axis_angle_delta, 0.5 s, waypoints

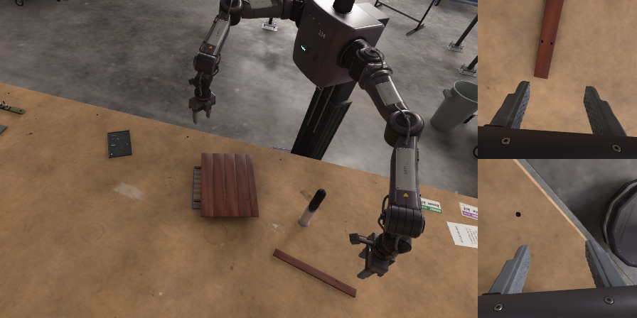R 565 -88 106, 0 0 -100, -96 -27 0, 60. L 344 744 155, -1 1 -100, -70 -71 0, 59. Base. Camera 942 825 1038, -36 -53 -77, -90 43 12

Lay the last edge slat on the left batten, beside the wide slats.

right position: -0.4 0.4 0.3; rotation: -0.36 -0.93 0.10 0.5
left position: -0.5 0.4 -0.1; rotation: -0.55 -0.66 0.51 0.3
base: -3.8 3.0 -7.5
